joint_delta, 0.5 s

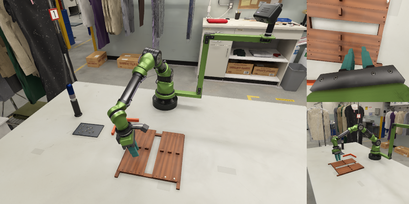R joints 4 45 -10 77 -1 79 28, 493 -43 65, -6 24 -97, 95 30 1, 24. Camera 987 174 691, -80 -21 -56, -24 97 -2

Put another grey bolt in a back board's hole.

R688457468621719469556500
